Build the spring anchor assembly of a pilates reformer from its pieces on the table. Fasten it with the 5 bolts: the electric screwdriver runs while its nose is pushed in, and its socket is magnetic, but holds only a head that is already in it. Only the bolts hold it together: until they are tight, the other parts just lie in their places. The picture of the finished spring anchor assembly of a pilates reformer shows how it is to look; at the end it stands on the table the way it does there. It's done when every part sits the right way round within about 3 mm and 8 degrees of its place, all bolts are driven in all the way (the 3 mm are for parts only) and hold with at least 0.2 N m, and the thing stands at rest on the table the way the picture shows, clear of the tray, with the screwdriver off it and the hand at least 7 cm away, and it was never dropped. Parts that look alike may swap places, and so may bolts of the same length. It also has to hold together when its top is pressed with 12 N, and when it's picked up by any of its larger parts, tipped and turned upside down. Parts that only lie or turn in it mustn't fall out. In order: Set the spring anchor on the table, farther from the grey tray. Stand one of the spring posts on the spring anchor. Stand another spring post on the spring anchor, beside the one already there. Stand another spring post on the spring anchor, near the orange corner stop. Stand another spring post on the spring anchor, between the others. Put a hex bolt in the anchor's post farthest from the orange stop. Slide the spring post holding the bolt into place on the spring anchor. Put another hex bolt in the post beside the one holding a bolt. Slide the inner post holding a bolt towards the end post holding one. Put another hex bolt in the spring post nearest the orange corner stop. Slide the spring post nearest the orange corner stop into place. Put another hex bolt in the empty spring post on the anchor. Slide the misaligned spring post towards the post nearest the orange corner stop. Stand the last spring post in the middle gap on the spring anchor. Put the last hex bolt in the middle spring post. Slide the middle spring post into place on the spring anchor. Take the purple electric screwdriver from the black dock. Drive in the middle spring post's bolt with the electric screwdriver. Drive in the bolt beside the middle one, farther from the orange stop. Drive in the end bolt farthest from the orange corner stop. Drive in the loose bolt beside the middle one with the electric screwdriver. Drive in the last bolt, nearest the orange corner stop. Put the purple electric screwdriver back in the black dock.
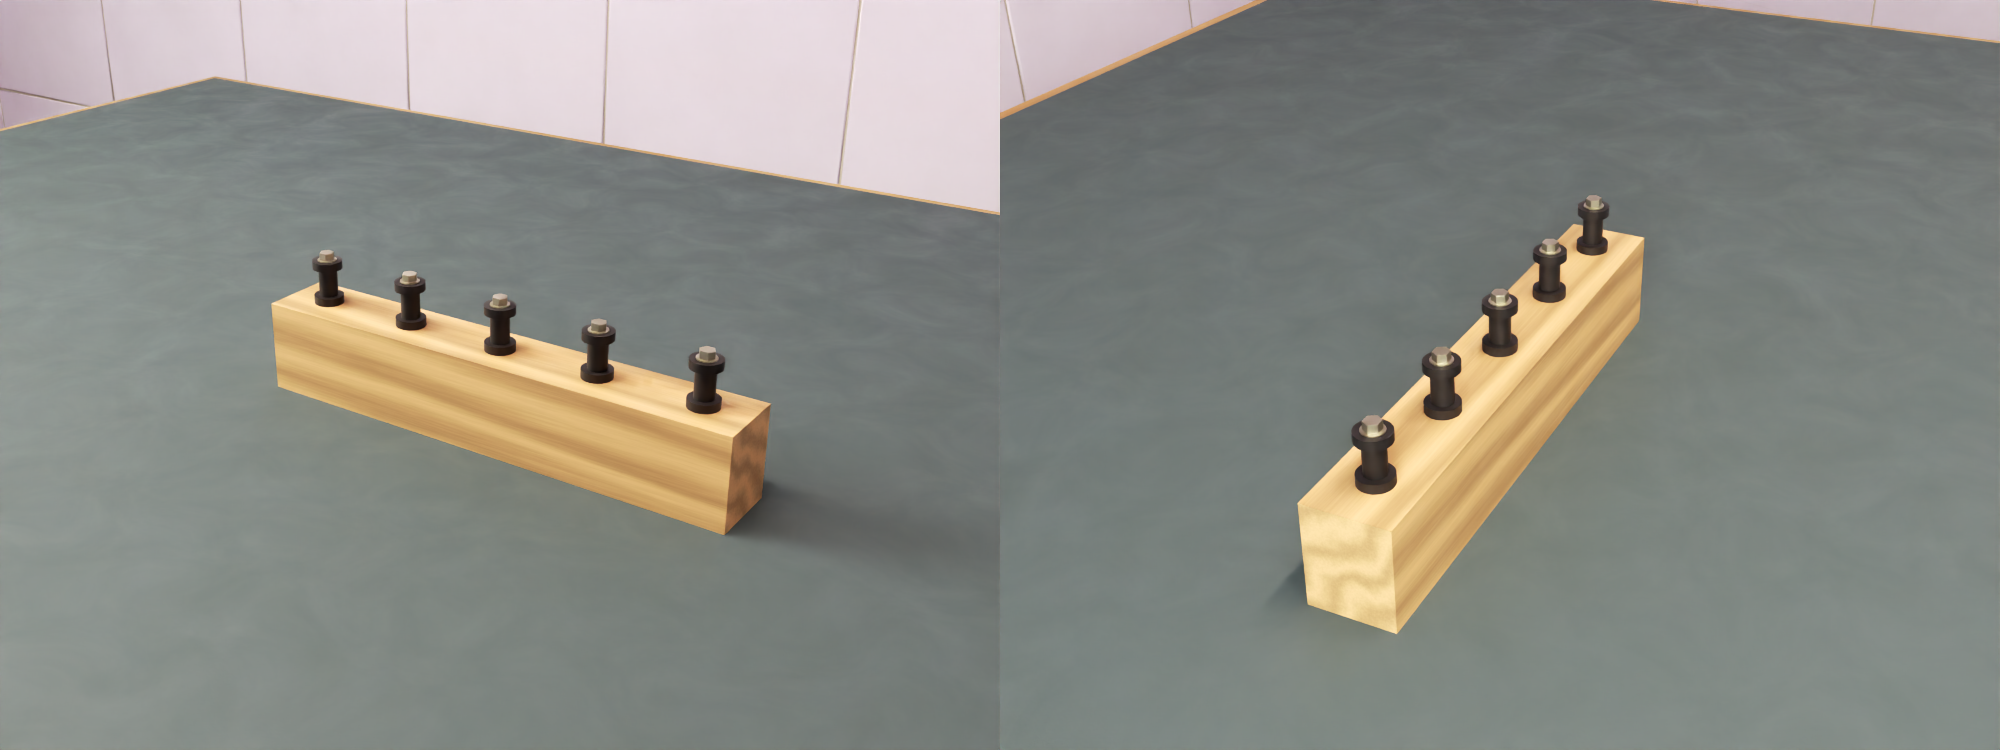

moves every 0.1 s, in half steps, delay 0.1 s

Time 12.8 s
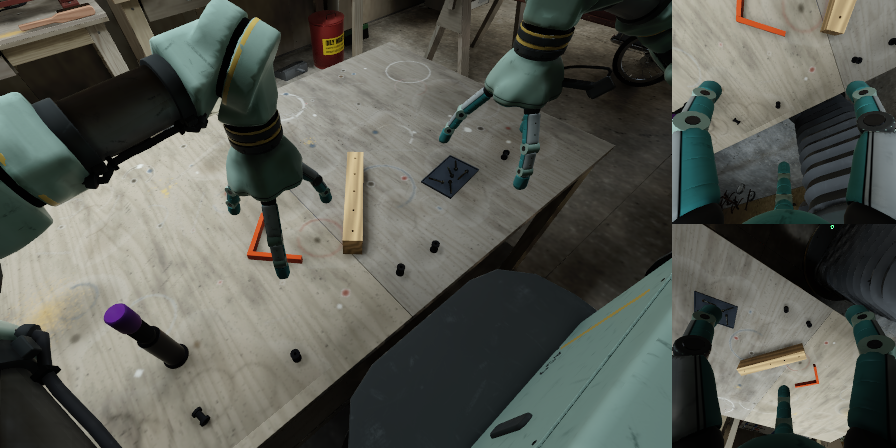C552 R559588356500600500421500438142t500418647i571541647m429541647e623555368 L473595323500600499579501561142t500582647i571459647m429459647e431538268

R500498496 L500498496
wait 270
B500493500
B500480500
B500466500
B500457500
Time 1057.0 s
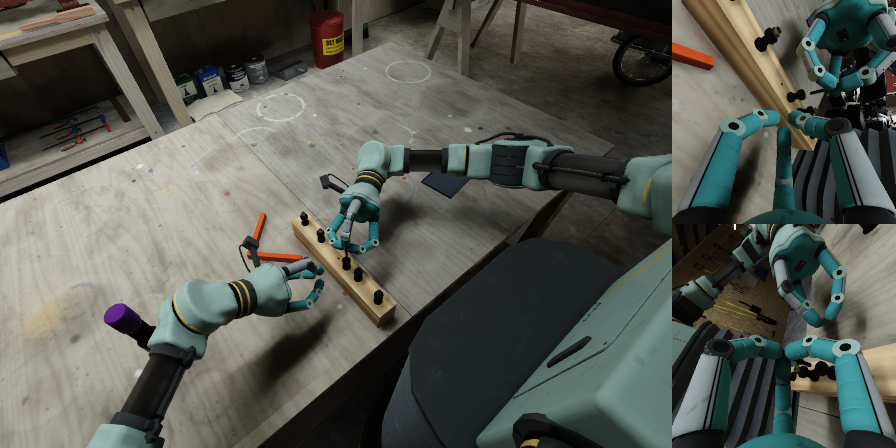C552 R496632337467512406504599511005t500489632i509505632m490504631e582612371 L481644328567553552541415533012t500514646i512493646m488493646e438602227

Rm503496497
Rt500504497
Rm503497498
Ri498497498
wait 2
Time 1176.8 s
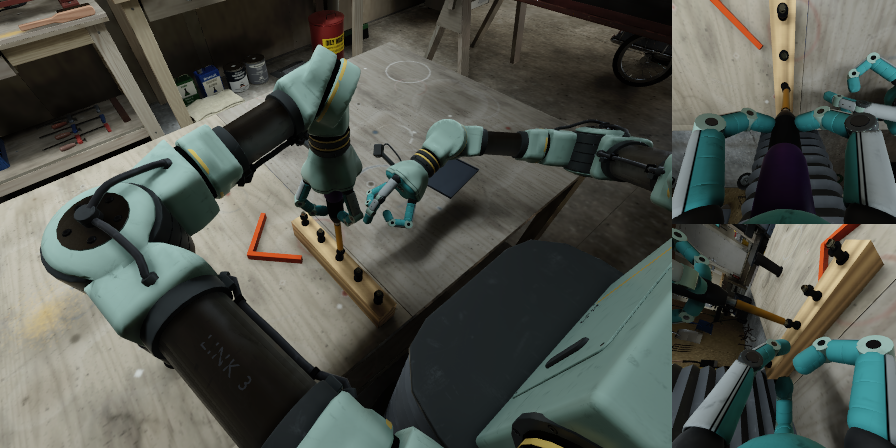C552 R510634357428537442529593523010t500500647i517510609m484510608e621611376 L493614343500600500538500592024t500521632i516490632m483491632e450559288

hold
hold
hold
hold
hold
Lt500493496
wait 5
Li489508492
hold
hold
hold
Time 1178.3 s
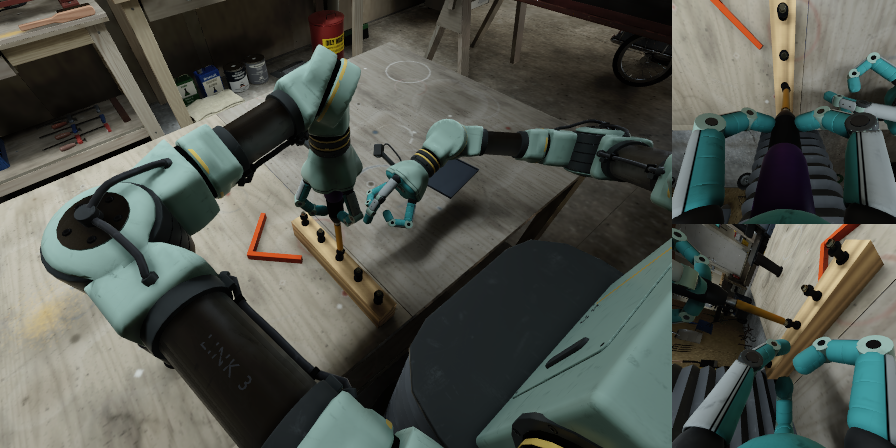C552 R510634357428537442529593523010t500500647i517510609m484510608e621611376 L493614343500600499538500592024t500522632i516490632m483490632e450559288

hold
hold
hold
hold
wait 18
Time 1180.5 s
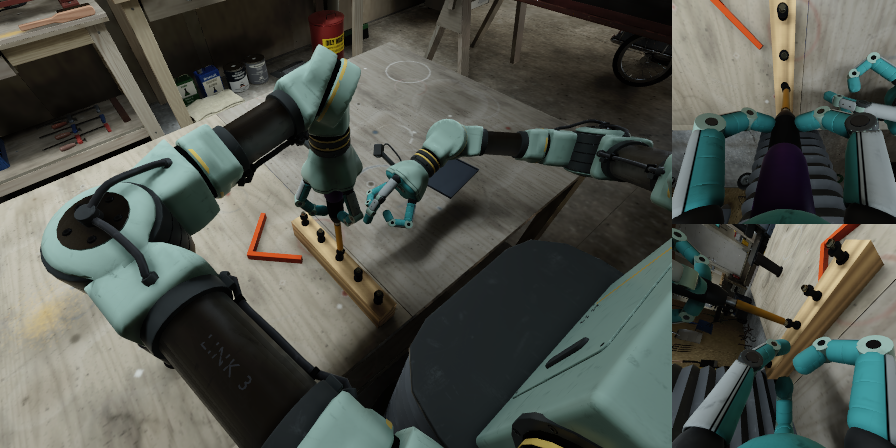C552 R510634357428537442529593523010t500500647i517510609m484510608e621611376 L493614343500600499538500592024t500522632i516490632m483490632e450559288

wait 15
Li490508492
hold
hold
hold
hold
hold
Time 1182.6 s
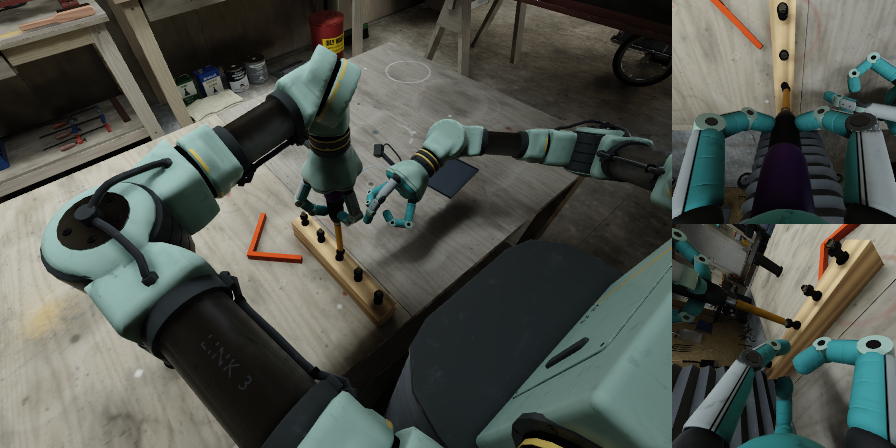C552 R510634357428537442529593523010t500500647i517510609m484510608e621611376 L493614343500600499538500592024t500522632i516491632m483490632e450559288

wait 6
Li489507492
hold
hold
hold
hold
hold
L496500494
L492498494
L490500492
L492504494t500492496
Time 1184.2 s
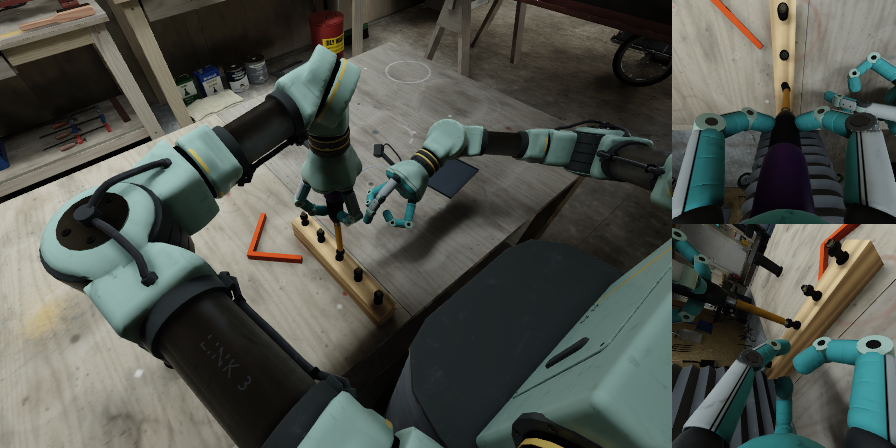C552 R510634357428537442529593523010t500500647i517510609m484510608e621611376 L492613343500600499538500592024t500522632i516491632m483490632e449559288

L494508494m511506493
L496512496
L496514496
L498512496
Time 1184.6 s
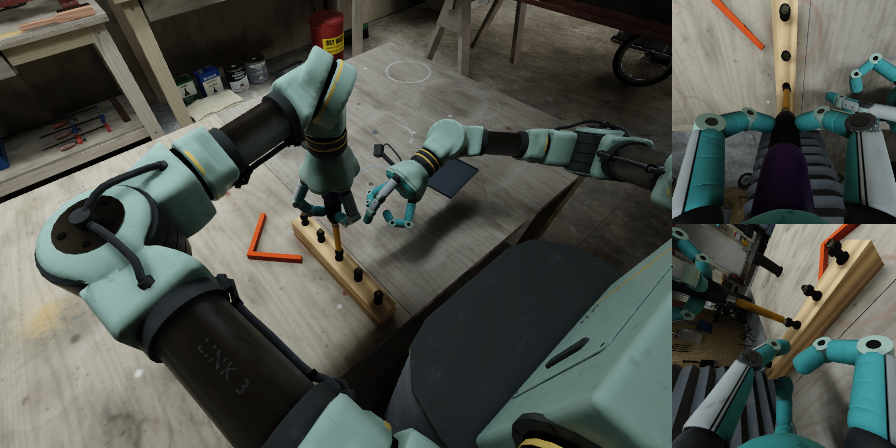C552 R510634357427537442529593523010t500500647i517510609m484510608e621611376 L492614343501600500538500592024t500522631i516490632m483490632e449559287

L498510496
L498508496
hold
L498506496
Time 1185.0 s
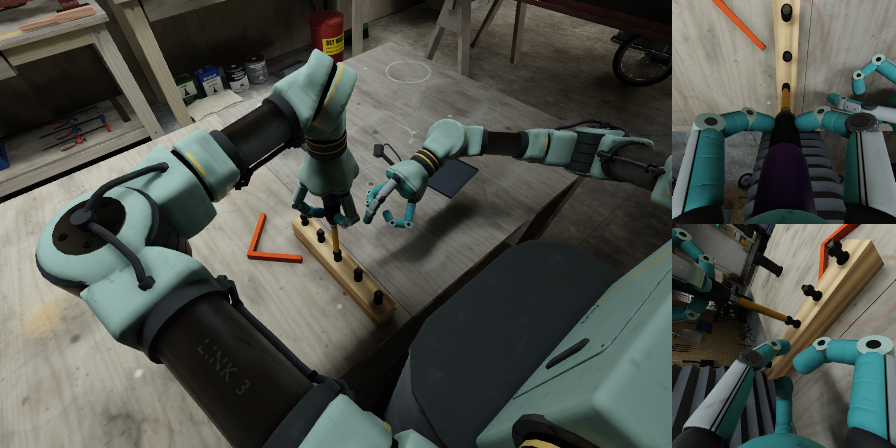C552 R510634357428537442529593523010t500500647i517510609m484510608e621611376 L491615343500600499538501592024t500522631i516491632m483490632e449559287

hold
hold
L498506496
hold
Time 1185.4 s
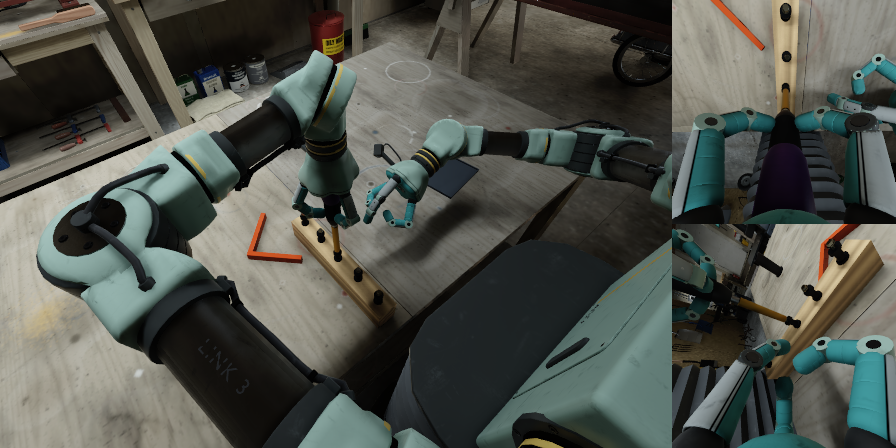C552 R510634357427537442529593523010t500500647i517510609m484510608e621611376 L491615343500600500538500592024t500522631i516490631m483490632e449560287

L498502496
L498494494
L498490494
hold
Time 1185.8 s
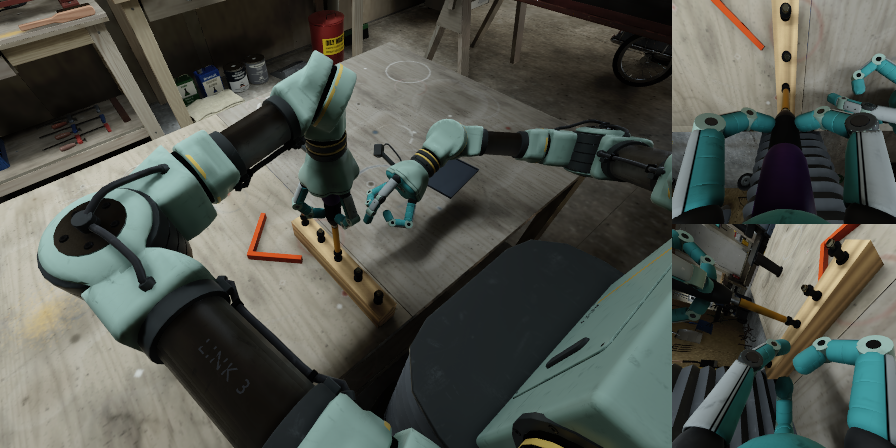C552 R510634357427537442529593523010t500500647i517510609m484510608e621611376 L491615343500600500538500592024t500522632i516490632m483490632e449559287

hold
hold
hold
hold
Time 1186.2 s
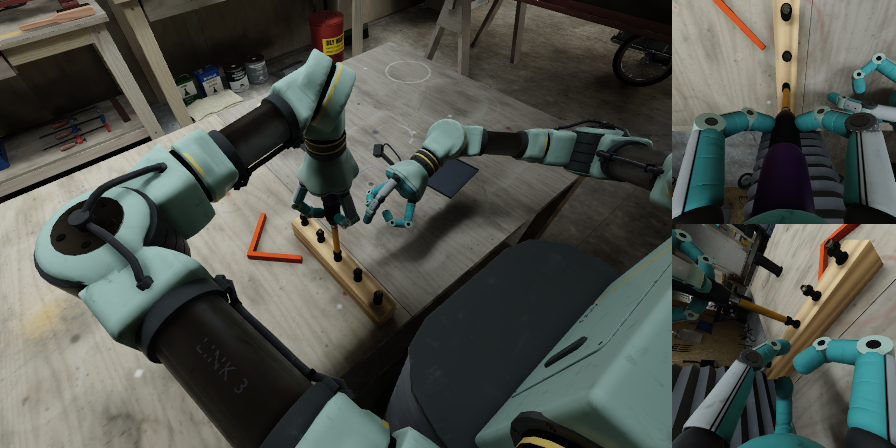C552 R510634357428537442529593523010t500500647i517510609m484510608e621611376 L491614343500600499538501592024t500522632i516491632m483490632e449559287

hold
hold
hold
hold
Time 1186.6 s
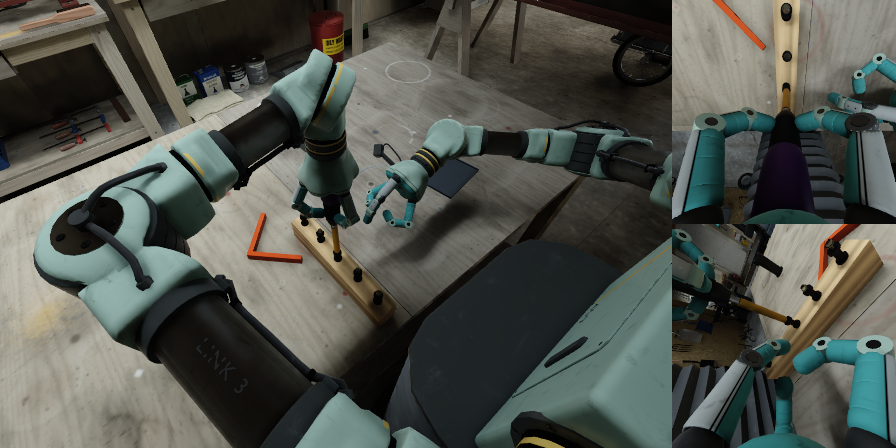C552 R510634357428537442529593523010t500500647i517510609m484510608e622611376 L491614343500600499538501592024t500522632i516491632m483490632e449559287

hold
hold
hold
hold
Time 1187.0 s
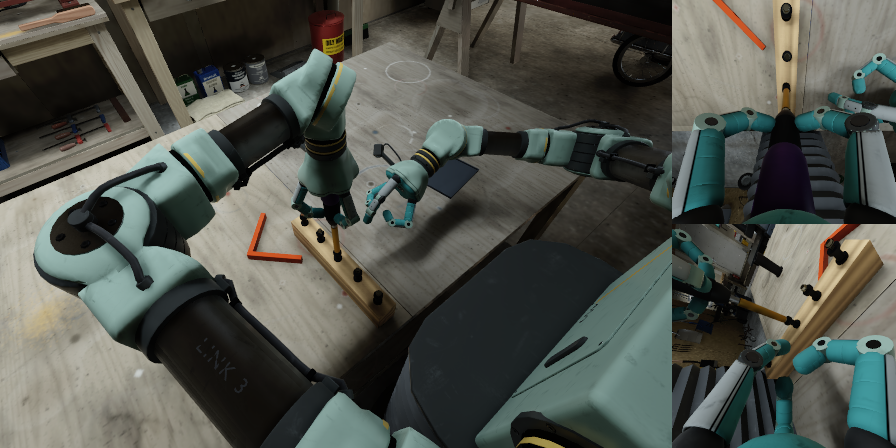C552 R510634357428537442529593523010t500500647i517510609m484510608e622611376 L491614343500600499538501592024t500522632i516491632m483490632e449559287

hold
hold
hold
hold
hold
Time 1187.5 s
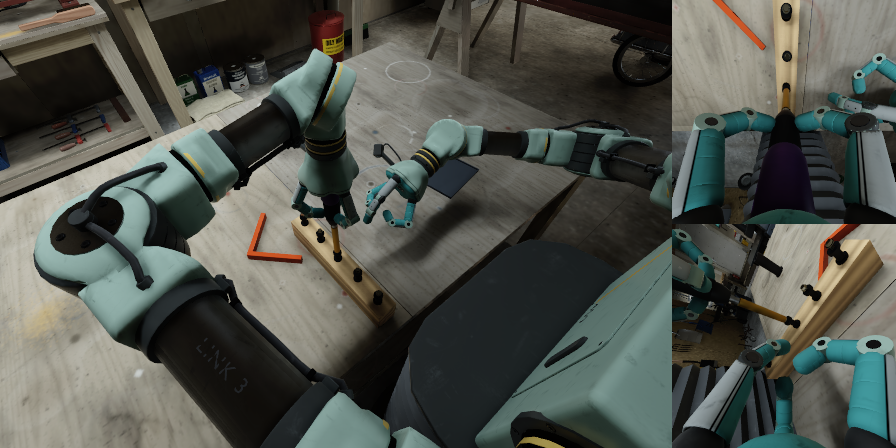C552 R510634357428537442529593523010t500500647i517510609m484510608e622611376 L491614343500600499538501592024t500522632i516491632m483490632e449559287

hold
hold
hold
Li489507493
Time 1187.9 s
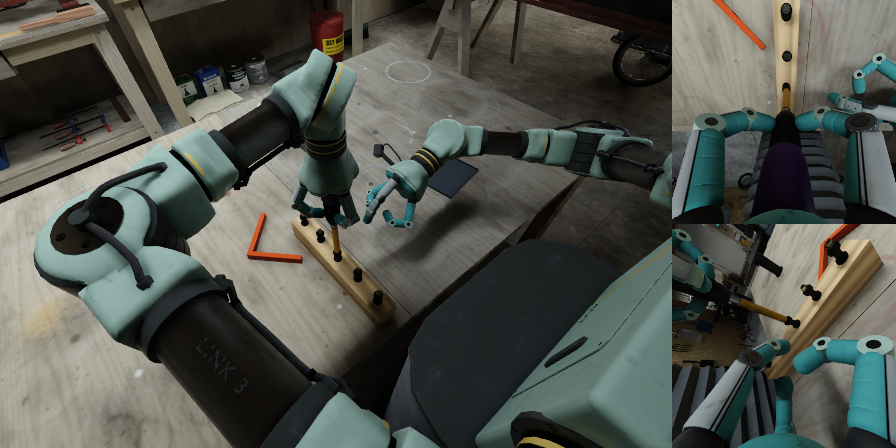C552 R510634357428537442529593523010t500500647i517510609m484510608e622611376 L491614343500600499538501592024t500522632i516491632m483490632e449559287

hold
hold
hold
hold
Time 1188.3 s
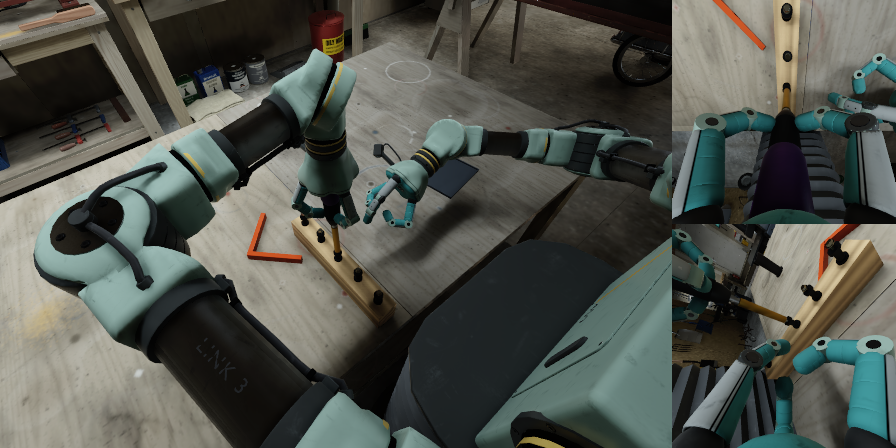C552 R510634357428537442529593523010t500500647i517510609m484510608e622611376 L491614343500600499538501592024t500522632i516491632m483490632e449559287

hold
hold
hold
hold
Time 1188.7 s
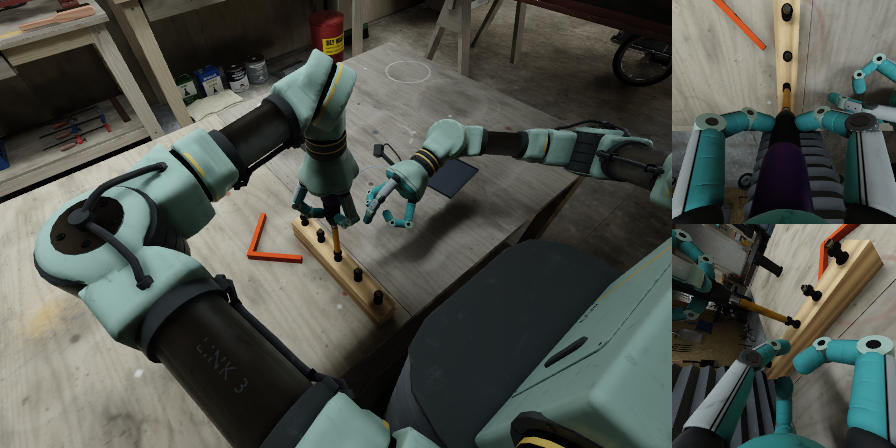C552 R510634357428537442529593523010t500500647i517510609m484510608e622611376 L491614343500600499538501592024t500522632i516491632m483490632e449559287

hold
hold
Li489507492
hold
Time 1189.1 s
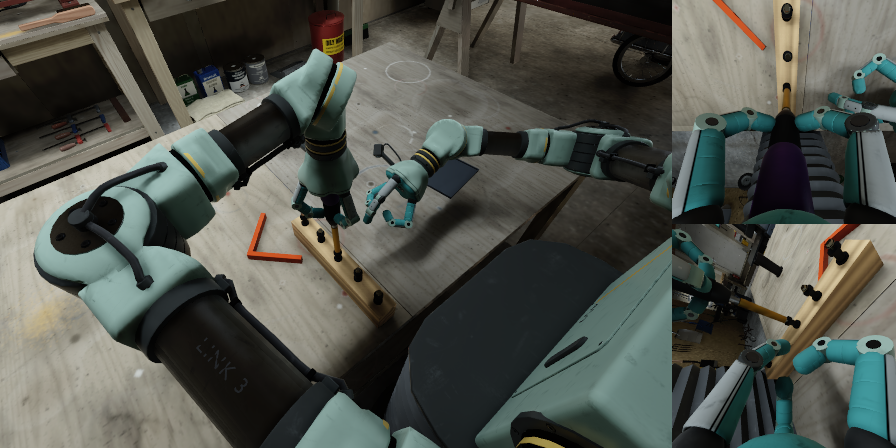C552 R510634357428537442529593523010t500500647i517510609m484510608e622611376 L491614343500600499538501592024t500522632i516491632m483490632e449559287

hold
hold
hold
hold
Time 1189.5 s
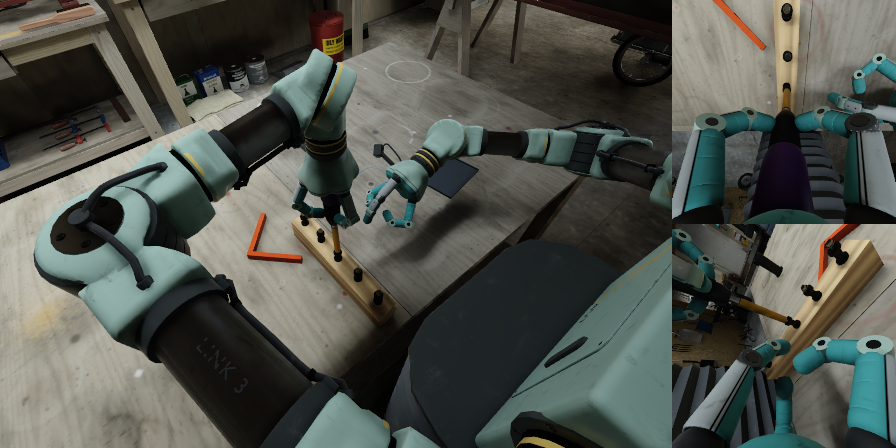C552 R510634357428537442529593523010t500500647i517510609m484510608e622611376 L491614343500600499538501592024t500522632i516491632m483490632e449559287

hold
hold
hold
Lt500492495
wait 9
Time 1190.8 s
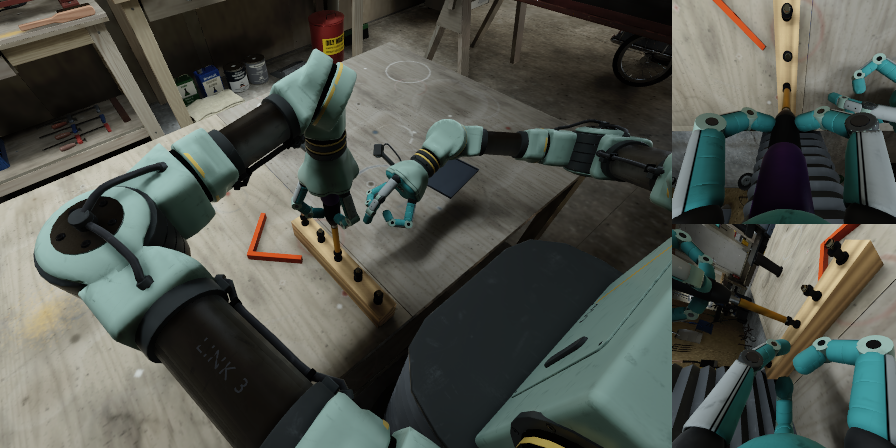C552 R510634357428537442529593523010t500500647i517510609m484510608e622611376 L491614343500600499538501592024t500522632i516491632m483490632e449559287

hold
hold
hold
hold
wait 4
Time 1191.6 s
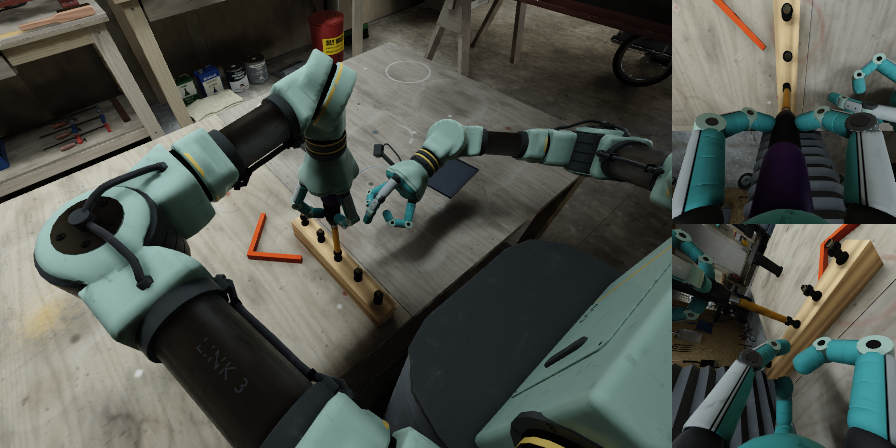C552 R510634357428537442529593523010t500500647i517510609m484510608e622611376 L491614343500600499538501592024t500522632i516491632m483490632e449559287

hold
Lm510506494
hold
hold
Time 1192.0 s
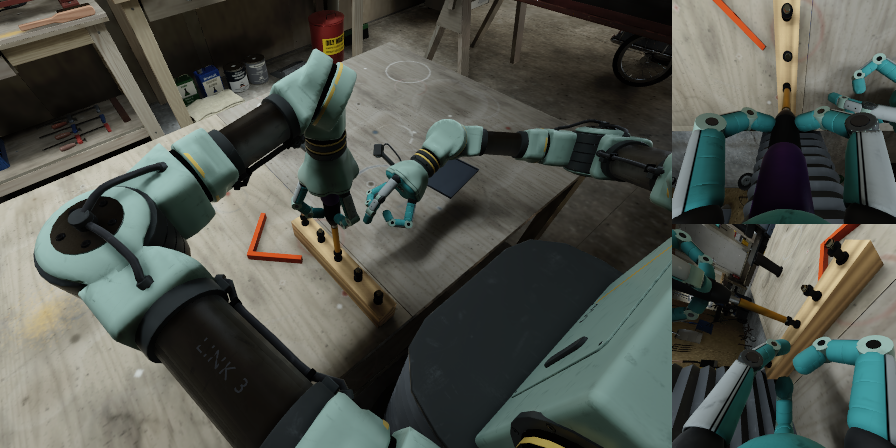C552 R510634357428537442529593523010t500500647i517510609m484510608e622611376 L491614343500600499538501592024t500522632i516491632m483490632e449559287

hold
hold
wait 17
L500498498
L500504498
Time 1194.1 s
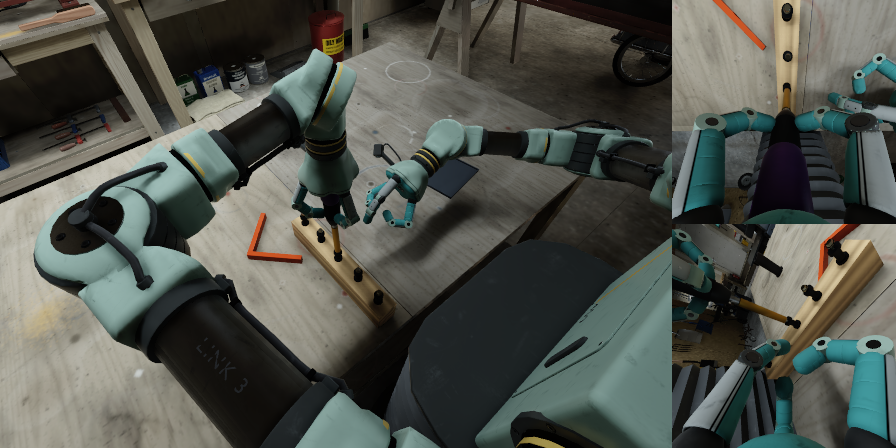C552 R510634357428537442529593523010t500500647i517510609m484510608e622611376 L491614343500600499538501592024t500522632i516491632m483490632e449559287

L500508498
L500512498
L500514496
hold
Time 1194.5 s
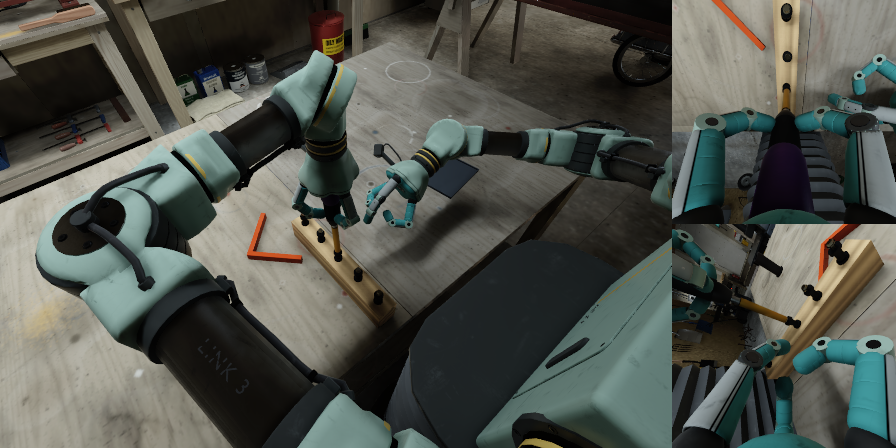C552 R510634357427537442529593523010t500500647i517510609m484510608e622611376 L491615343500600500538500592024t500522631i516490632m483490632e449559287

hold
L500508496
hold
L500508496
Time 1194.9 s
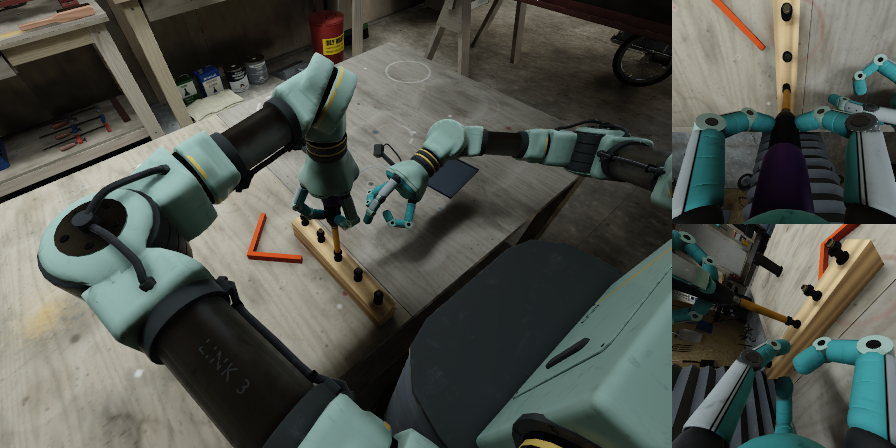C552 R510634357428537442529593523010t500500647i517510609m484510608e621611376 L491616343500600500538500592024t500522631i516490632m483490632e449560287

hold
hold
L498508496
hold
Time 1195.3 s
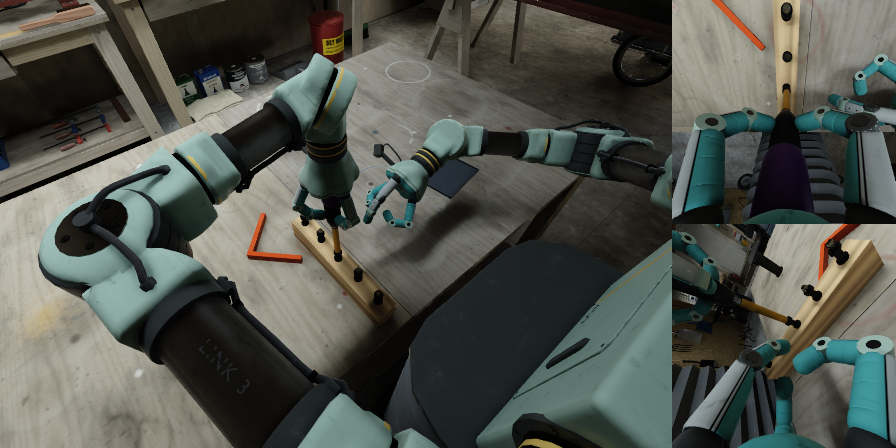C552 R510634357428537442529593523010t500500647i517510609m484510608e621611376 L491616343500600500538501592024t500522631i516490632m483490632e449560287

L498504496
L498496496
L498492496t500492496
hold
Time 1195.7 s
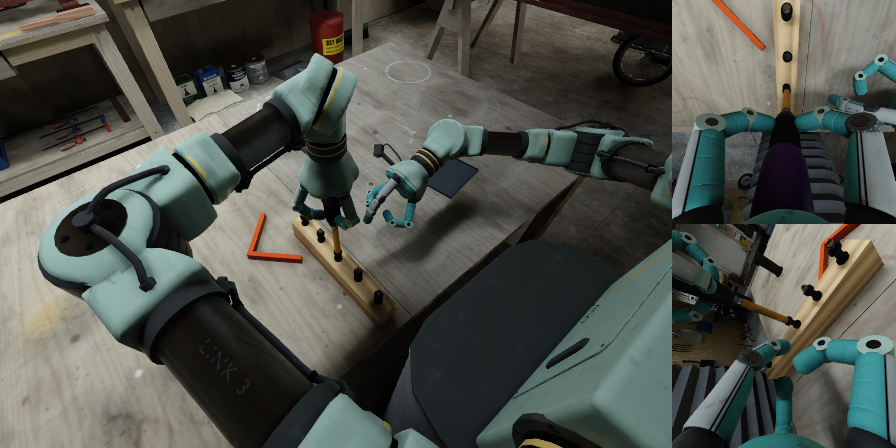C552 R510634357428537442529593523010t500500647i517510609m484510608e621611376 L491615343500600499538501592024t500522631i516490632m483491632e449560287

hold
Lm511506493
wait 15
Li490507493
L502498498t500496498i495503497m505503497
L504496498t500501500i499500500m501500500
L504496500i501500500m499500500
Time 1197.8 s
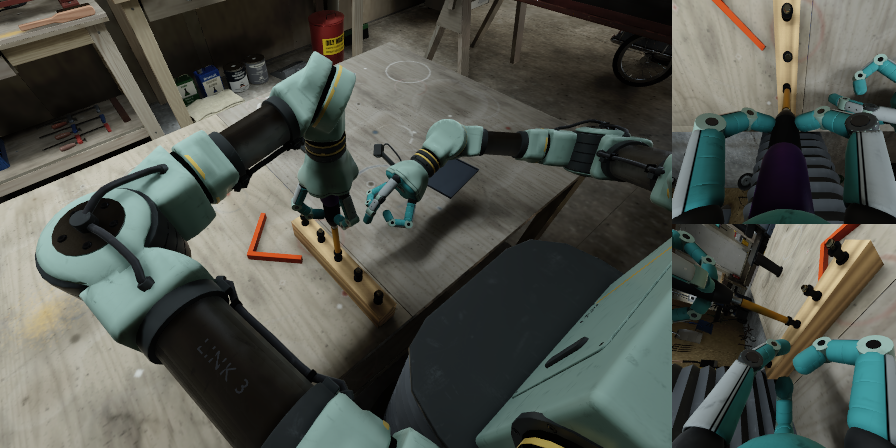C552 R510634357428537442529593523010t500500647i517510609m484510608e622611376 L491615343500600499538501592024t500522632i516490632m483491632e449559287

L506496500i500500499m501500500
L506496500m501500500
hold
L502496498502500502500t500499499m501501499
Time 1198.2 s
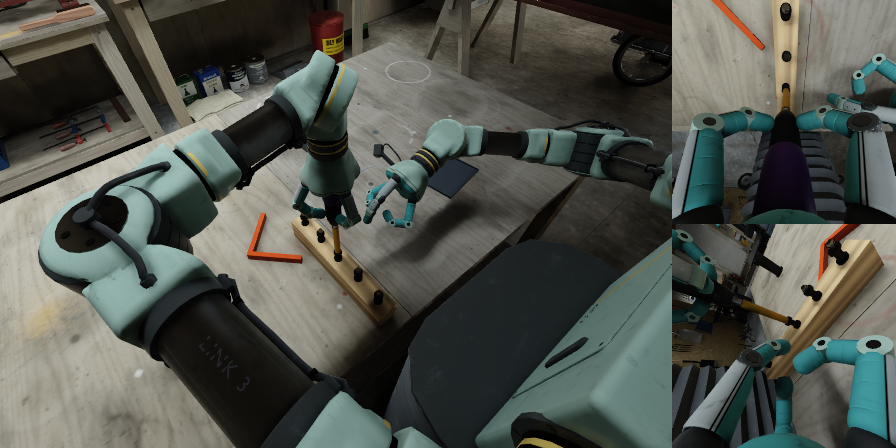C552 R510634357428537442529593523010t500500647i517510609m484510608e621611376 L492615343500600499538501592027t500523632i518490632m482490633e449559288

Lt500498499i498501499
L500500498
L500508498
L500518498i497501499m502501499
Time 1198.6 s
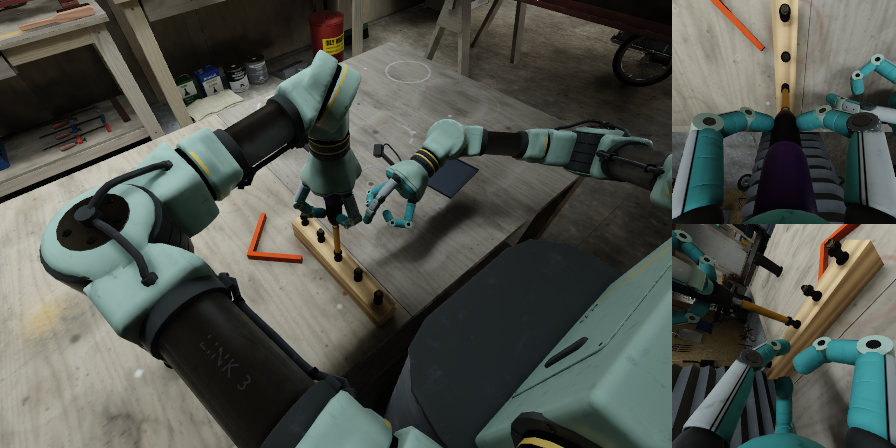C552 R510634357428537442529593523010t500500647i517510609m484510608e622611376 L492615343499600500538501592027t500523632i517490632m482490632e449559288

L502526496
L502532496t500498500i497502500
L502536494
L502540494
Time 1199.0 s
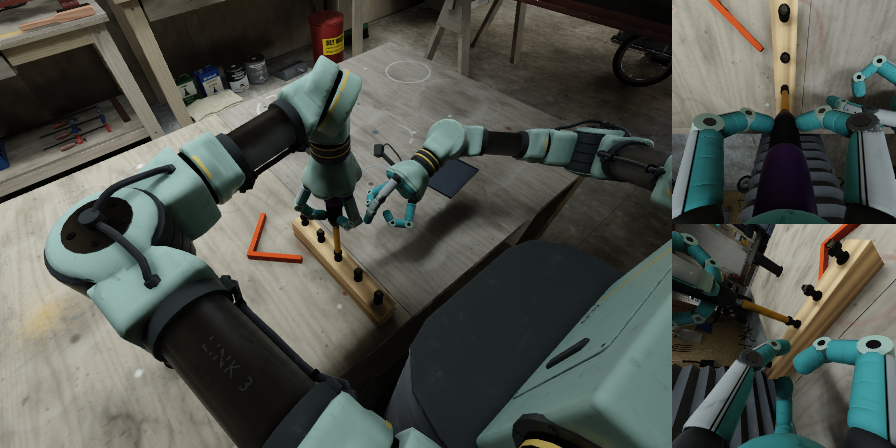C552 R510634357427537442529593524010t500500647i517510609m484510608e621611376 L492617343499600501538500592026t500522631i517489632m482490632e449560288

L500542494m502502500
Li497503499
L498542496
hold
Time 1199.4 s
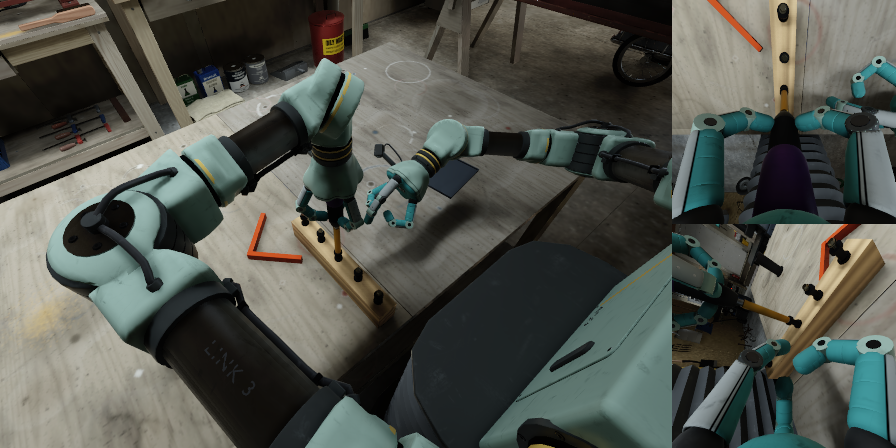C552 R510634357427537442529593524010t500500647i517510609m484510608e621611376 L493617343499600501538499593026t500522632i517489632m482490632e449561288

hold
L498540494
Li497504498m502503499
hold
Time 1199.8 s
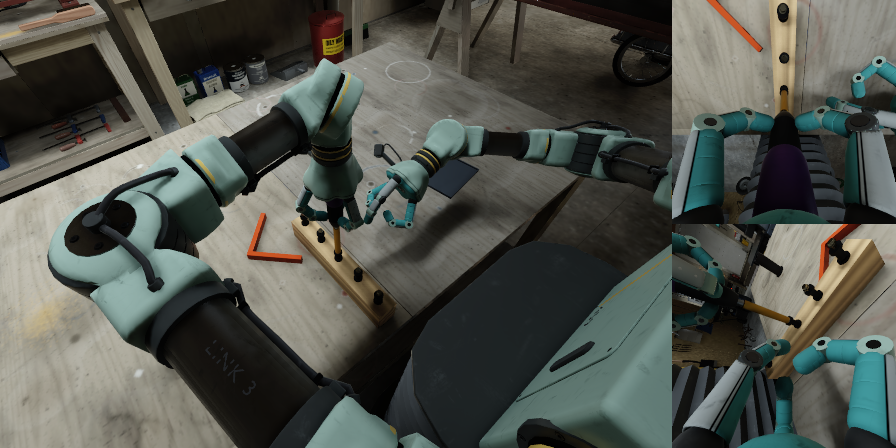C552 R510634357427537442529593524010t500500647i517510609m484510608e621611376 L492617344499600501538499592026t500522632i517489632m482490632e450561288

Lm503502499
Li496504498
hold
Lt500500499
Li496505498m503502499
hold
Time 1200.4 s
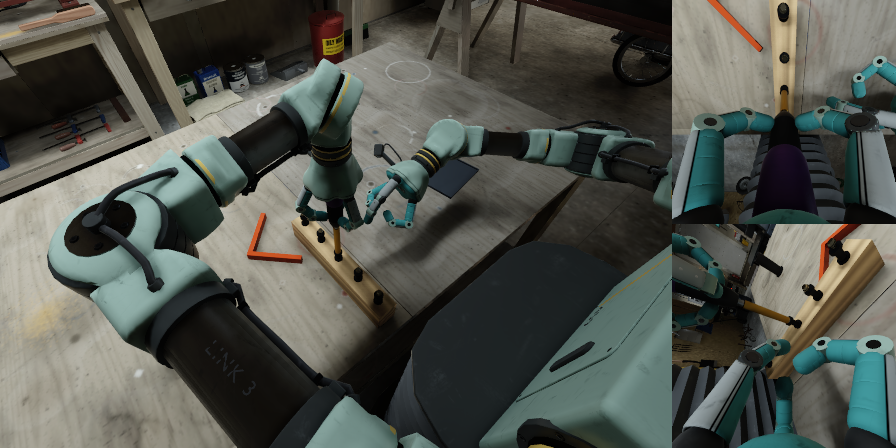C552 R510634357427537442529593524010t500500647i517510609m484510608e621611376 L492617343499600501538500593026t500523631i517490632m482490632e449561288

hold
Lt500499500
hold
Li495505497
hold
Lm504502499
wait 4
Li495506497m504502498
hold
hold
L500530494i494506496
L500518494
L500506494
L500494494t500499501i496505498m503501499
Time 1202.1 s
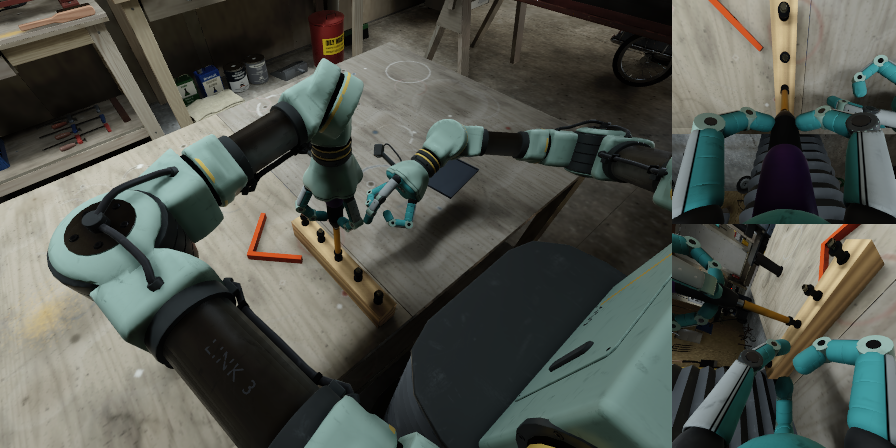C552 R510634357427537442529593523010t500500647i517510609m484510608e621611376 L492617343499600500538500592025t500523632i517490632m483491632e450561288

L500488494t500496499i494504497m506503497
Lt500492497i490505494m510505494
Lt500490495i487507491m513507491
L500496494
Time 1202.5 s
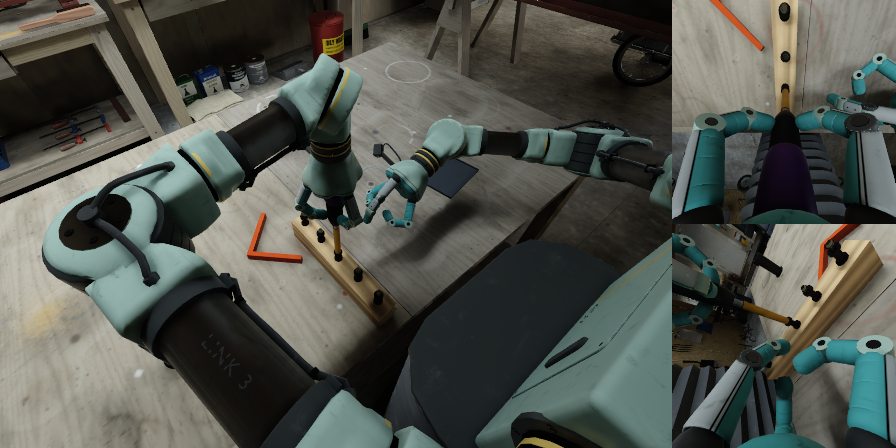C552 R510634357428537442529593523010t500500647i517510609m484510608e621611376 L492616343499600500538501592024t500522632i517490633m483491632e450559288

hold
L500496496
hold
Lm512506492
Lt500491494
hold
hold
hold
Li488508491
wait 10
Lm512505492
hold
hold
hold
hold
L500490496
L500484496
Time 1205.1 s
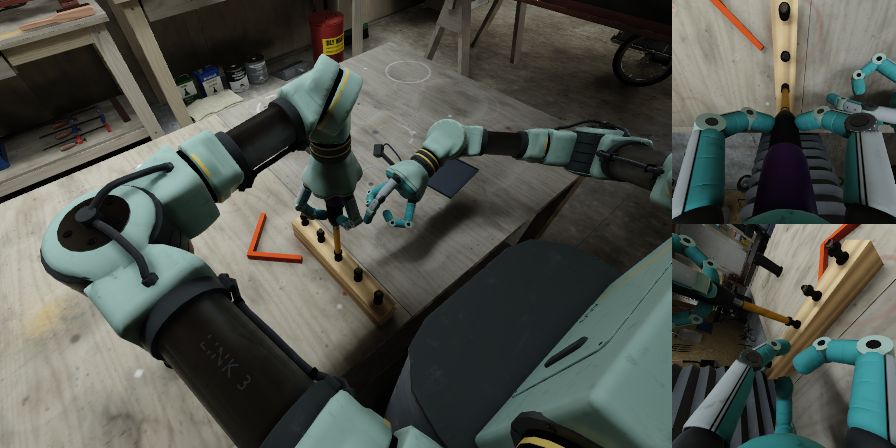C552 R510634357428537442529593523010t500500647i517510609m484510608e622611376 L492616343499600500538500592024t500522632i517490633m484491632e449559288

L500478498
L500474500
hold
hold
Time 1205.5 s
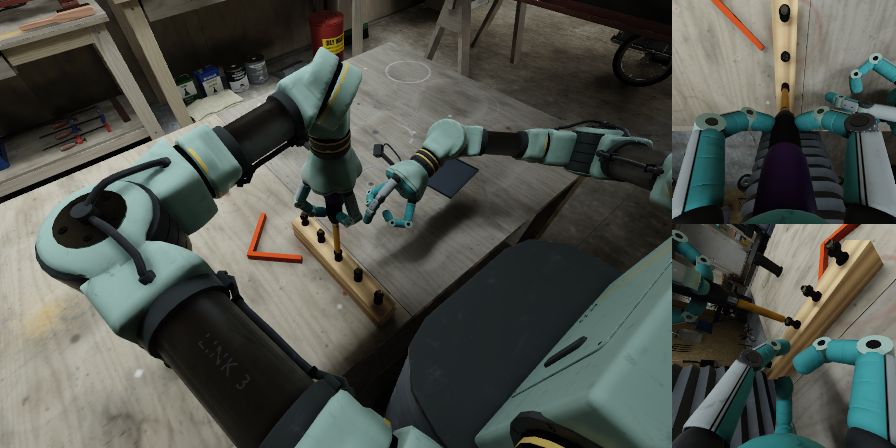C552 R510634357428537442529593523010t500500647i517510609m484510608e622611376 L492613343499600500538500592024t500521632i517490633m484491632e449558288

hold
hold
hold
hold
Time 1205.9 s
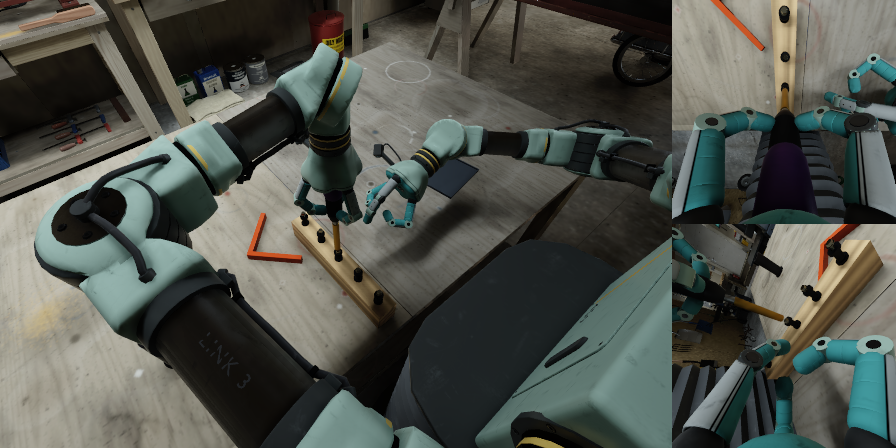C552 R510634357428537442529593523010t500500647i517510609m484510608e622611376 L492613343499600500538500592024t500521632i517490633m484491632e450557288

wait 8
Lm512506493
hold
hold
hold
hold
hold
R498498496 L500492496
R492498492 L502488492
R485500484 L510482486t500490494
R475502477 L525478469
R467504469 L540478453
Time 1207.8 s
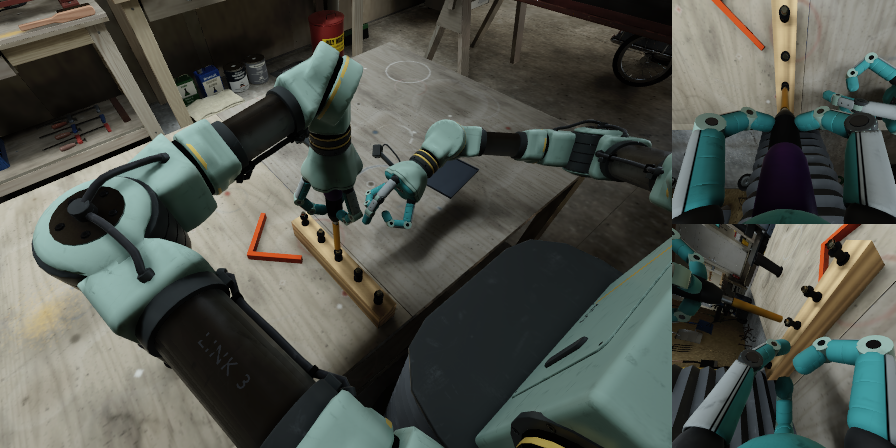C552 R509635356428537442529593523010t500500647i517510609m484510608e620611376 L493612343499600500538500592024t500521632i517490633m484491633e450556288

R461506461 L552482436e496508496
R457506457 L556490432
R455506460 L546496440
R455506462 L533500457
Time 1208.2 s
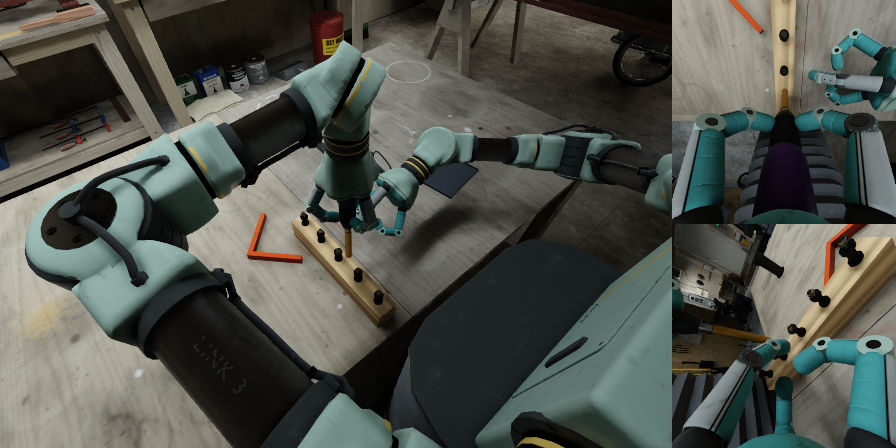C552 R503636351428537442529593523010t500500647i517510609m484510608e614613375 L500610334499600500538500592024t500521632i517490633m484491633e449557287

R459508467 L517498475
R465510469
R473514477
R481518481
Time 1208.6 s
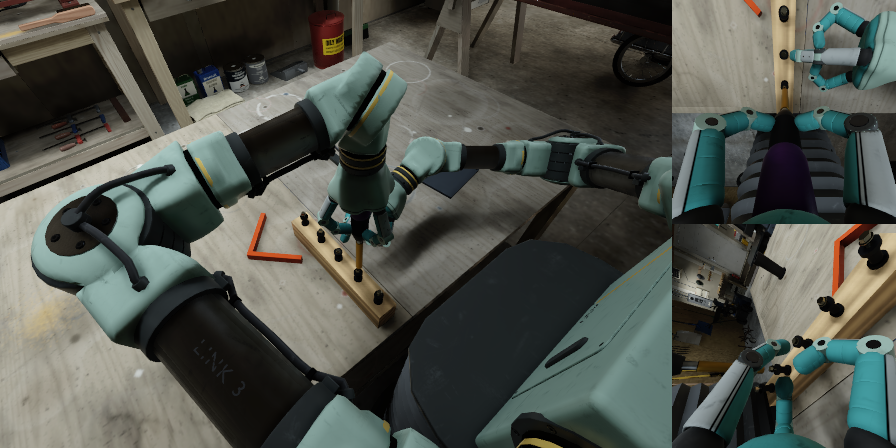C552 R497637347428537442529593523010t500500647i517510609m484510608e610615374 L503610330499600500538500592024t500521632i517490633m484491633e449558287

R488516486
R492512490
hold
R498502496
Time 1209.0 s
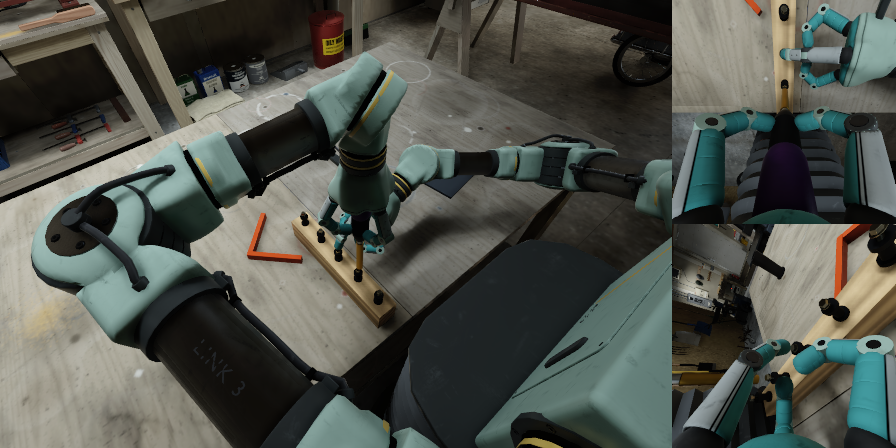C552 R494640345428537442529593523010t500500647i517510609m484510608e607617373 L503610330499600500538500592024t500521632i517490633m484491633e449558287

hold
hold
Lm512505492
hold
hold
hold
Li487508490
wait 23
Lm511506493
hold
hold
